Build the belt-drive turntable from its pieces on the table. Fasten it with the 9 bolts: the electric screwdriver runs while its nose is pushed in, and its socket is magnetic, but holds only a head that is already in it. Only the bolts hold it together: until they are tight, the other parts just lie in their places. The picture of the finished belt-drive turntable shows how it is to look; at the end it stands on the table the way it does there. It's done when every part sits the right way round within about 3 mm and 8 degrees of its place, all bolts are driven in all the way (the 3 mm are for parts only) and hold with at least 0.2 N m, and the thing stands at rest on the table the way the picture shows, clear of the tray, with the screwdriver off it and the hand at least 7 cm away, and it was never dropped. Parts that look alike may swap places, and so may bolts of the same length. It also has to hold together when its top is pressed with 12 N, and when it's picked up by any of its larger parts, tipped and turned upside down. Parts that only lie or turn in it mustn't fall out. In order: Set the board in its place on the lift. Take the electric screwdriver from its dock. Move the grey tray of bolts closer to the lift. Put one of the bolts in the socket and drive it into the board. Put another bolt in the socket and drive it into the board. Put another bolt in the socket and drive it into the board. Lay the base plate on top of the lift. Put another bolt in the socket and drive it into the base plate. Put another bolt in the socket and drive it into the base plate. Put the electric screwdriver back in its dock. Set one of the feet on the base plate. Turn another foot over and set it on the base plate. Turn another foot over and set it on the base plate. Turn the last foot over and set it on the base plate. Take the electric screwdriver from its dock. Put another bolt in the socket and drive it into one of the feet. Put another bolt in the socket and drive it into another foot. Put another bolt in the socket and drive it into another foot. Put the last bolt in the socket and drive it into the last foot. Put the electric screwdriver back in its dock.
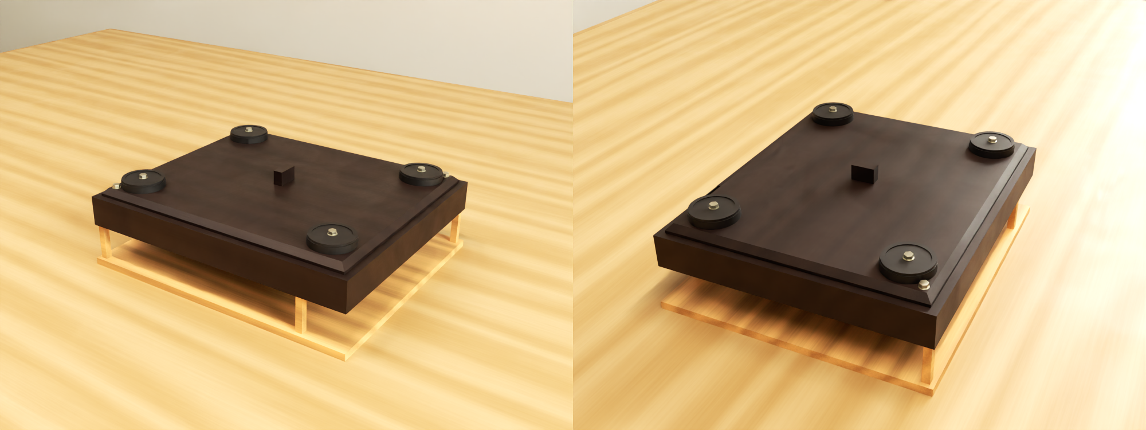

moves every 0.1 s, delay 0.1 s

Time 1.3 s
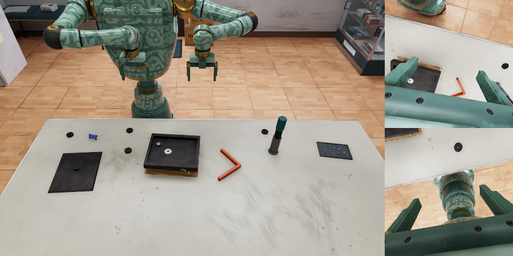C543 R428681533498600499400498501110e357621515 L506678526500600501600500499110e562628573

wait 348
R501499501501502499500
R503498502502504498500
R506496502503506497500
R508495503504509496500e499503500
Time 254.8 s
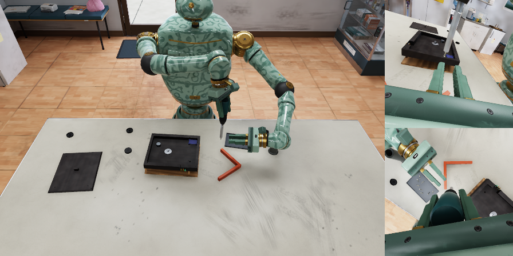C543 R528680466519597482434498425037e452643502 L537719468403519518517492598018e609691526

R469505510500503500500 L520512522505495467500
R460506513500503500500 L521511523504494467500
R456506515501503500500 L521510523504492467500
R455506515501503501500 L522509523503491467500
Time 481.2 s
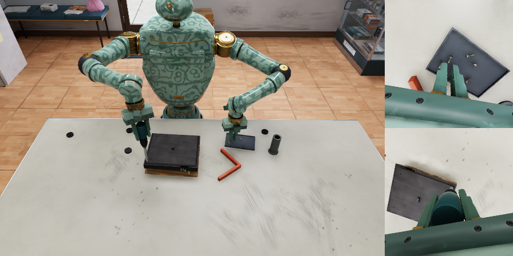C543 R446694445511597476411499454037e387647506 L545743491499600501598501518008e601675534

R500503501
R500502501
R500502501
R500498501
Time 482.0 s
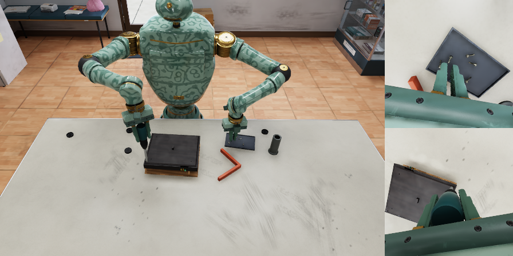C543 R446695445511597476411499454037e387648506 L545743491499600501598500518008e601675534

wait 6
R500500501
R500503501
R500506501
R500506501
hold
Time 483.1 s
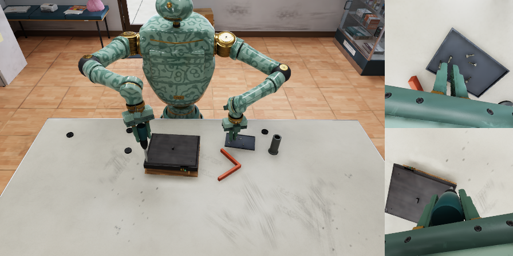C543 R446696445510596476411498454037e387648506 L545742491499600501598501518008e601675534

hold
hold
hold
hold
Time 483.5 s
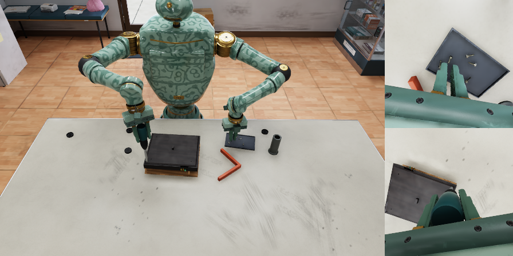C543 R446696445510596476411498454037e387648506 L545743491499600501598501518008e601675534

R500505500
hold
hold
R500505501
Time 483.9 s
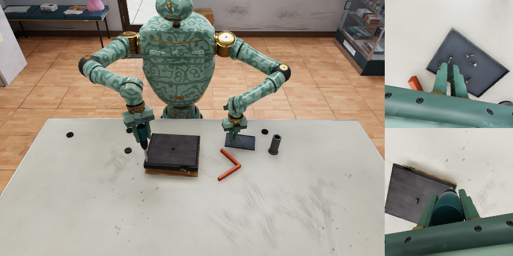C543 R446696445510597476411498454037e387649506 L545742491499600501598501518008e601675534

hold
hold
hold
R500505500
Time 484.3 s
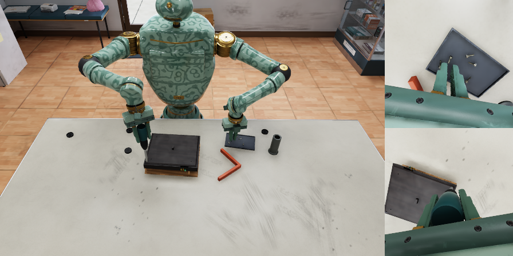C543 R446697445510596476411498454037e387649506 L545742491499600501598501518008e601675534

hold
R500505501
hold
hold
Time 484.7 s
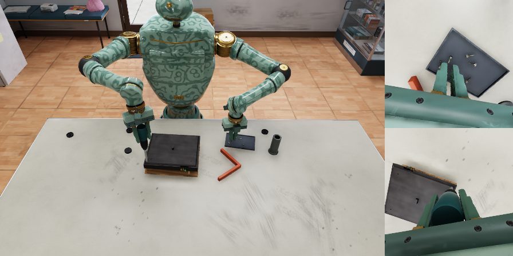C543 R446697445510596476411498454037e387649506 L545742491499600501598501518008e601675534

R500506500
hold
hold
hold
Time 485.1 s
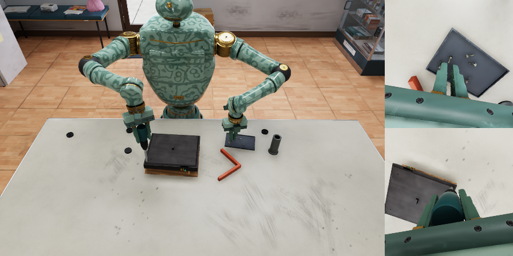C543 R446697445510597476411498454037e387649506 L545742491499600501598501518008e601675534

hold
hold
hold
R500506501
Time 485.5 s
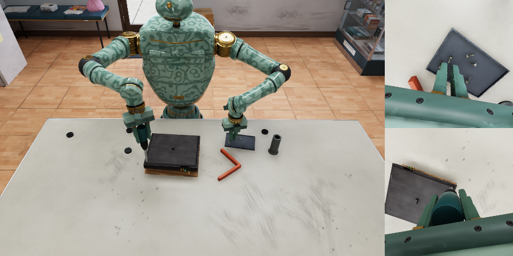C543 R446697445510597476411498454037e387649506 L545742491499600501598501518008e601675534

hold
hold
hold
hold
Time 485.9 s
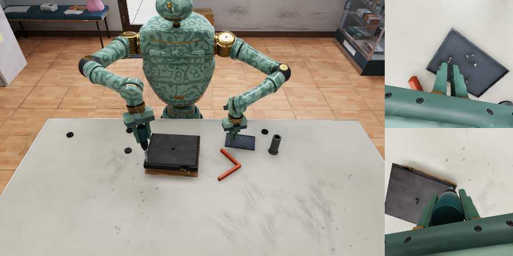C543 R446697445510596476411498454037e387649506 L545742491499600501598501518008e601675534

hold
hold
hold
R500506500
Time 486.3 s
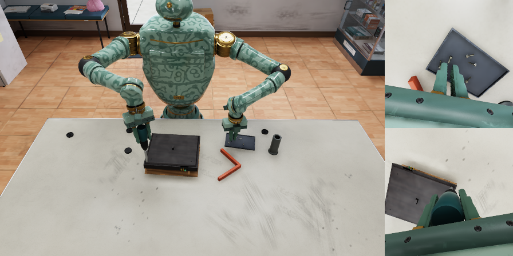C543 R446697445510596476411498454037e387649506 L545742491499600501598501518008e601675534

hold
hold
hold
hold
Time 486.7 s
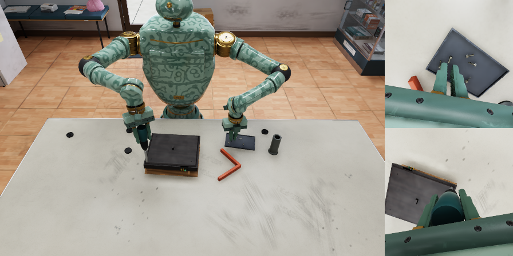C543 R446698445510597476411498454037e387649506 L545742491499600501598501518008e601675534

hold
hold
hold
hold
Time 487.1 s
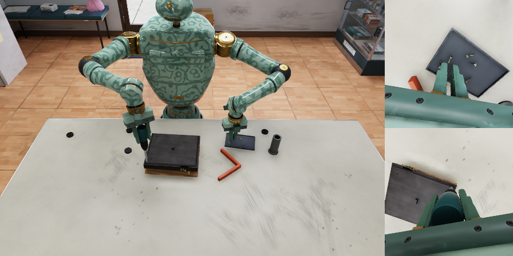C543 R446698445510597476411498454037e387649506 L545742491499600501598501518008e601675534

R500506501
hold
hold
hold
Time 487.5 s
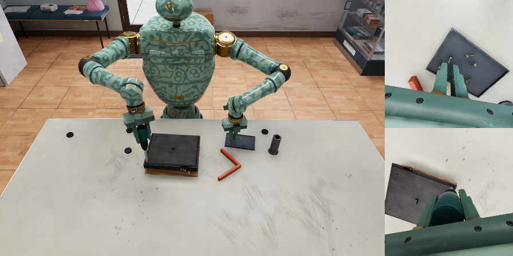C543 R446698445510596476411498454037e387649506 L545742491499600501598501518008e601675534

hold
hold
hold
hold
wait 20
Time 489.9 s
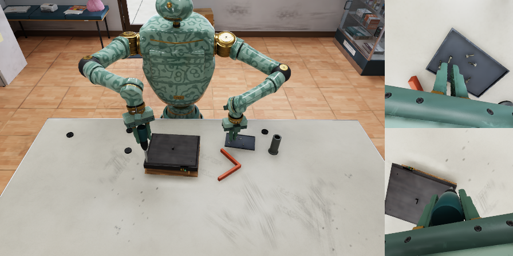C543 R446698445510596476411498454037e387649506 L545742491499600501598501518008e601675534

hold
hold
hold
hold
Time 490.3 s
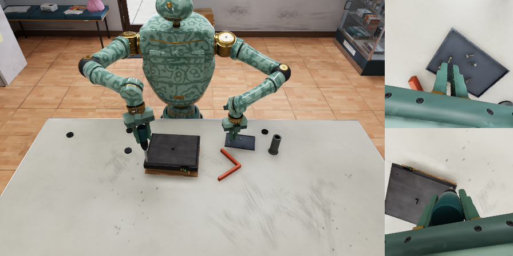C543 R446698445510596476411498454037e387649506 L545742491499600501598501518008e601675534

hold
hold
hold
hold
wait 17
